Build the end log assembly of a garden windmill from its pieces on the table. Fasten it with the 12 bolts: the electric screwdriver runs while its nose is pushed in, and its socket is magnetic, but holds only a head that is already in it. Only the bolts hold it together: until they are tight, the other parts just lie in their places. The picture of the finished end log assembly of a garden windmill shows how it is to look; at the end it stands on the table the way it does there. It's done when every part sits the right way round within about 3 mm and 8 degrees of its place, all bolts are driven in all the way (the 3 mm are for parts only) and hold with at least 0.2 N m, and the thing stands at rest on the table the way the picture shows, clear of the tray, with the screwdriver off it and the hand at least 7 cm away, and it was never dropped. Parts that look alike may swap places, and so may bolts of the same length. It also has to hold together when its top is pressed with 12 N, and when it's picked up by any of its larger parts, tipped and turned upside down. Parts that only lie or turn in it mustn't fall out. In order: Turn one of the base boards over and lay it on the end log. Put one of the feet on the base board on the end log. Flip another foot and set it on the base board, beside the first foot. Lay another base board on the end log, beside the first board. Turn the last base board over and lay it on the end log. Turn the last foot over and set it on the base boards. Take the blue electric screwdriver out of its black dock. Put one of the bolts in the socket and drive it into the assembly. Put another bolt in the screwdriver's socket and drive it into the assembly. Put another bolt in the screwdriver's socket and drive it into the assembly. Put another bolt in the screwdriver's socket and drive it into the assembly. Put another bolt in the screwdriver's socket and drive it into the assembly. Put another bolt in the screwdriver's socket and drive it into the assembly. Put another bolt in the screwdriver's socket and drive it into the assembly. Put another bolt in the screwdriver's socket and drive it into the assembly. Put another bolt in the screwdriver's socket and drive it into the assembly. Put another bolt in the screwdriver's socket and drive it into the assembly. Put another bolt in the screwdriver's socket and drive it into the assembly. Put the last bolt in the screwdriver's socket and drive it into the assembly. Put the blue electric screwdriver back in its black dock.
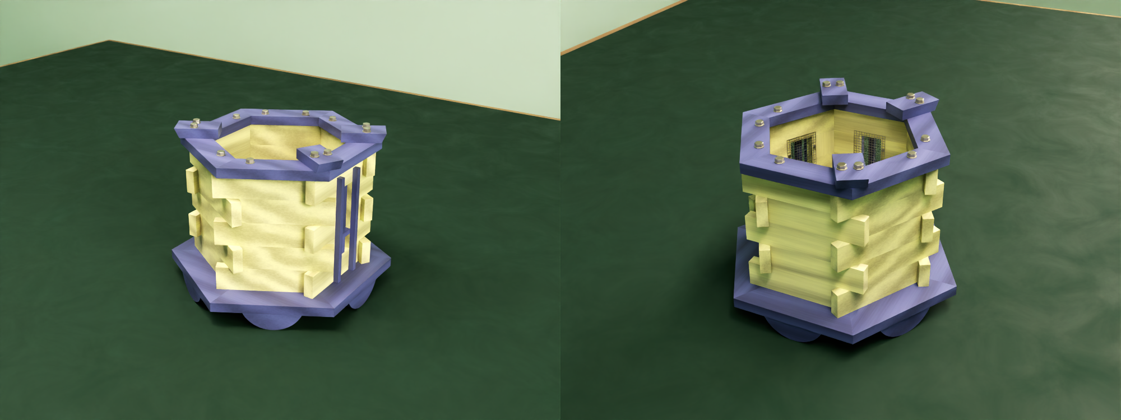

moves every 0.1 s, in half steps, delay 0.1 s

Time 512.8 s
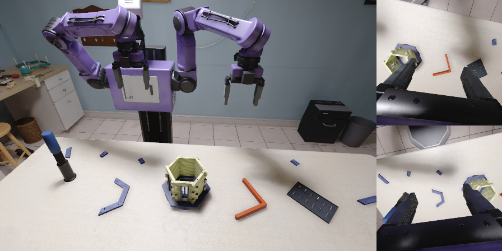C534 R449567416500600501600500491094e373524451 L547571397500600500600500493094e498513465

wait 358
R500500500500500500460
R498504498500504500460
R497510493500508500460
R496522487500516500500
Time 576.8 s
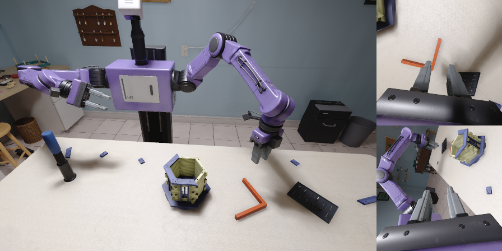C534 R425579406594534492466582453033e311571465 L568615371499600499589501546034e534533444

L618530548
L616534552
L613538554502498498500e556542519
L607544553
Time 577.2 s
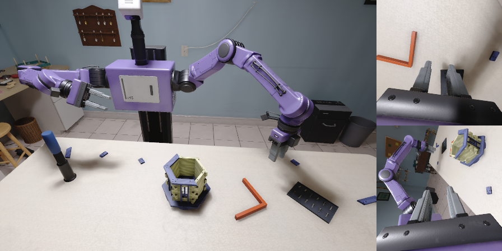C534 R425579406594534492466582453033e311571465 L588620379499600499589501546034e544538446

L603550554
L601556556
L600558558
L598558561
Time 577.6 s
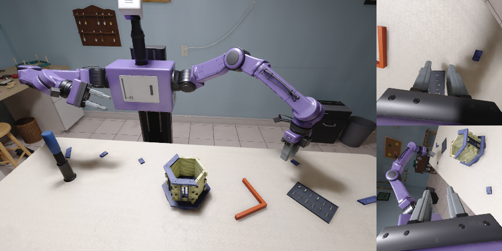C534 R425579406594534492466582453033e311571465 L605628388500600500589500546034e553547449

L594556561
L585556555
L574554548500498498500
L562548542
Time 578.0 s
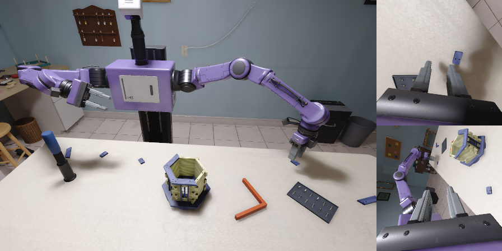C534 R425579406594534492466582453033e311571465 L620637398500600500589500546034e560557451

L549540536
L532526527
L518516517
L509506509
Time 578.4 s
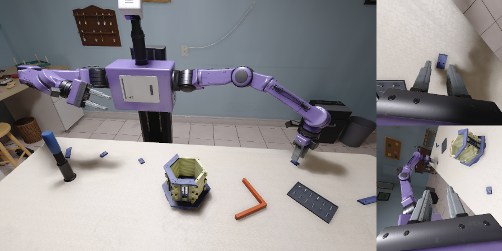C534 R425579406594534492466582453033e311571465 L628644404500600500588500547034e563566452

hold
hold
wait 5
L500506498
L500514498
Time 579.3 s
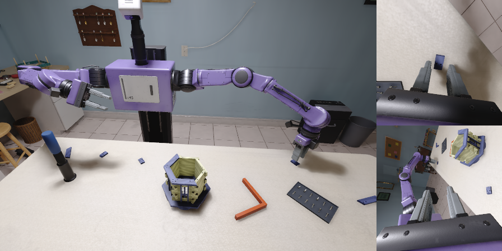C534 R425579406594534492466582453033e311571465 L628644404500600500588500547034e564567452

L500526500
L500536500
L500538500
L500532500
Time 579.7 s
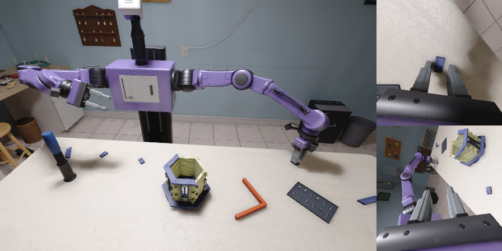C534 R425579406594534492466582453033e311571465 L628649404500600500588500547034e564569451

L500522500
hold
L500504500
hold
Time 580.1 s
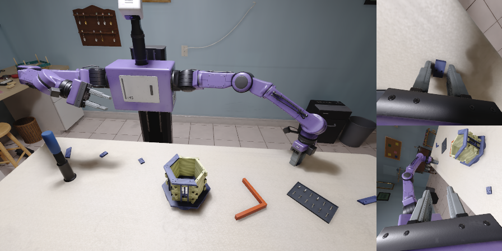C534 R425579406594534492466582453033e311571465 L628652404500600500588500547034e564571451

hold
L500500500500500500467
hold
hold
hold
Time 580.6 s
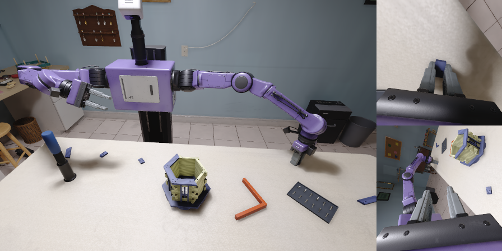C534 R425579406594534492466582453033e311571465 L628652404500600500588500547020e564572451

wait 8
L500496500
L498490500
L491476493500502500500
L482460483500506500500
L467444467500512500500
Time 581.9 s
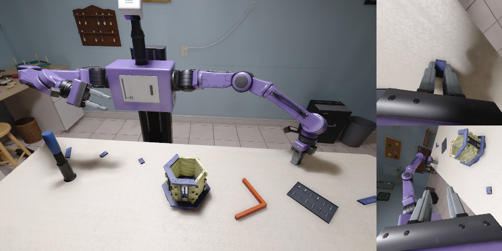C534 R425579406594534492466582453033e311571465 L628651404500600500588500547020e564571451

L451434450500516500500
L434432439500520500500
L423434436500522500500
L415438436500524500500
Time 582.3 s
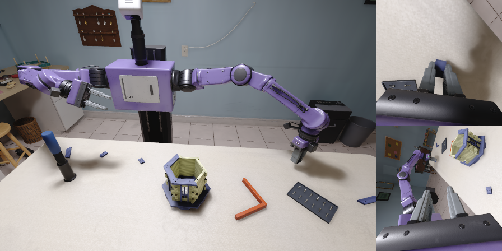C534 R425579406594534492466582453033e311571465 L621642397501600500592499540020e561562450

L408438438500524502500
L402438439500526502500
L396440438500526502500
L392444439500528500500e461452490
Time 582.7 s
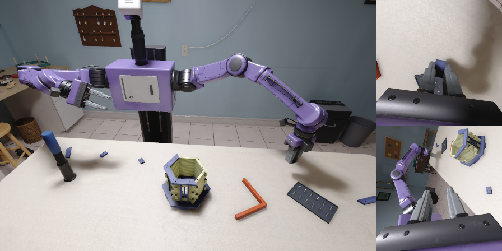C534 R425579406594534492466582453033e311571465 L607631386501600500596499527020e555552448

L390448441500528500500
L389452445500528500500
R500498500 L385456446500528502500
L383458448502528502500
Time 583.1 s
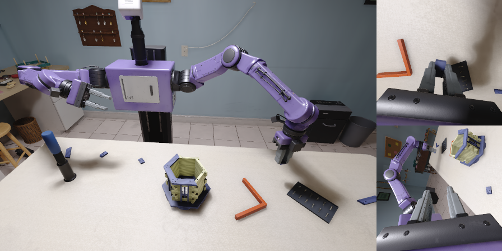C534 R425579406594534492466582453033e311571465 L589622376501600500599499511020e548544446

L383460448502526502500
L382462452500526500500
L381468456500526500500
L379474459500528500500
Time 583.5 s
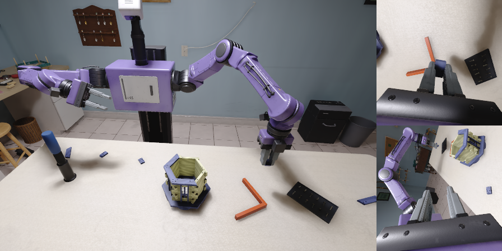C534 R425579406594534492466582453033e311571465 L570616368501600500600499496020e540538443

L374476463500528502500
L372480464500526502500e458482485
L369486468500526502500
L371492472500524500500
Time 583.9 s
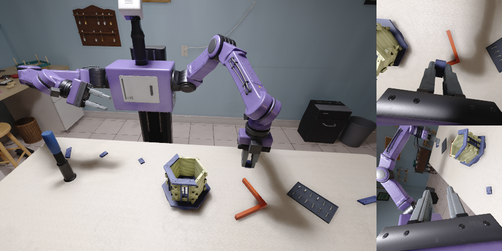C534 R425579406594534492466582453033e311571465 L549611361501600500598499480020e532534440

L373496473500524500500
L373500473500524500500
L373502473500524502500
L372506476500524502500
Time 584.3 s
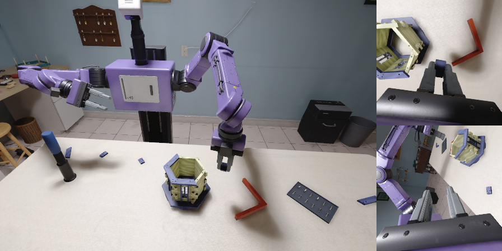C534 R425579406594534492466582453033e311571465 L528610356501600500594499467020e524533437

L373508483500524502500
L378510488500522500500
L388510491500522500500
L402510493500518500500
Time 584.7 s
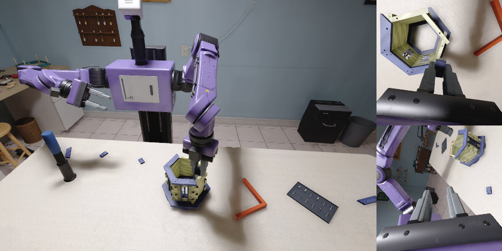C534 R425579406594534492466582453033e311571465 L507612353501600500589499454020e515533433

L418512496500516502500
L440516497500510502500
L460520498500508500500
L476520498
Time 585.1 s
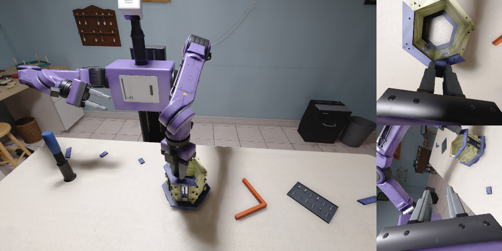C534 R425579406594534492466582453033e311571465 L492614352501600500584499446020e508534430

L488516498
L496512499
hold
hold
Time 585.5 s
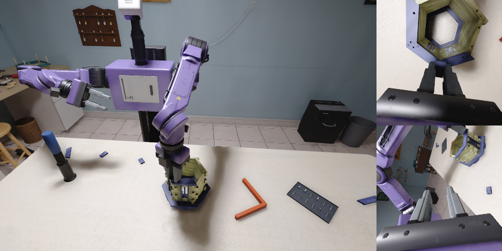C534 R425579406594534492466582453033e311571465 L489617351501600500583499444020e506535429

hold
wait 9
L500504502500500502500
L500508502
L500512502
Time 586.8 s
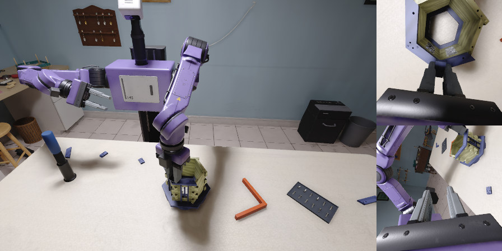C534 R425579406594534492466582453033e311571465 L489617352501600500583499444020e506535429

L502512500
L502512500
L502508500
L502506500
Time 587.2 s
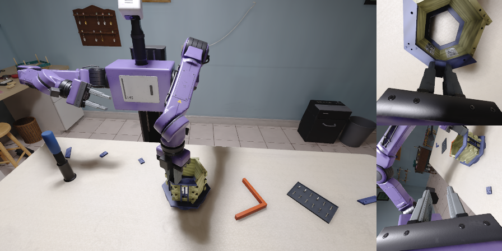C534 R425579406594534492466582453033e311571465 L489619352500600500583500444020e507536428

hold
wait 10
L500502500500500500515
L500502500500500500509
hold
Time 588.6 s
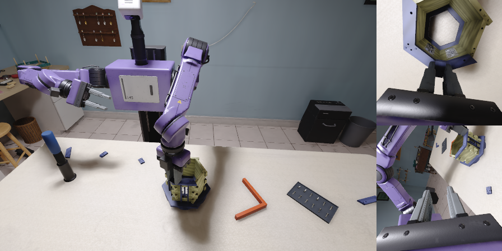C534 R425579406594534492466582453033e311571465 L489619352500600500583500444022e507536428

hold
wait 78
R504510501499498504500 L502496502
R510522500500498510500 L502492500
R523548497498498524500 L500482500
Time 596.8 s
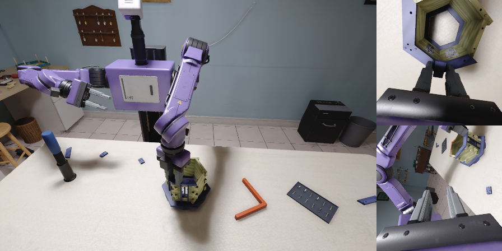C534 R425579406594534492466582453033e311571465 L489620352500600500583500444029e507536428

R533570495498498538500 L500474498
R539596494498496552500 L500468500
R539612494497496560500 L502466500
R541622494496494564500e576422429 L502470500
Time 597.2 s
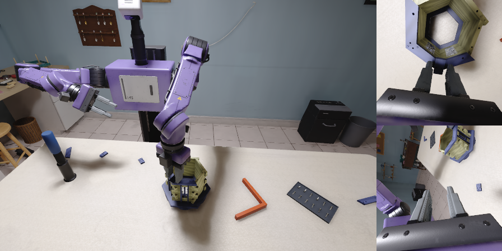C534 R429589405586550493453574452033e315566459 L489616352500600500583500444029e507535429

R544622492496494564500 L500476500
R544620490498494564500 L500486500
R540618488498494566500
R538620488500494567500
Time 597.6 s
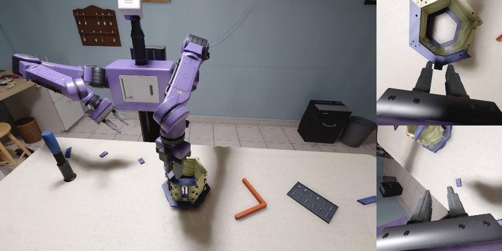C534 R436609404563577495432552449033e329554447 L489612352500600500583500444029e507534430

R538620490500492565500
R538616490501492561500
R536610489499492557500
R534594491501494549500
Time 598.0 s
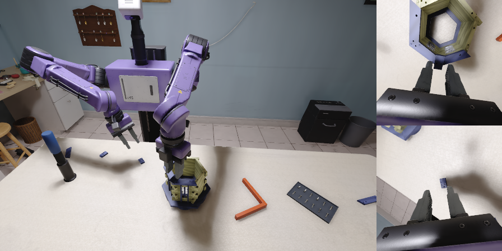C534 R442629402531595498420525445033e354546434 L490611352500600500583500444029e507534430

R531580497500494540500
R524558500501496531500
R516540502501496520500
R508520501500498512500
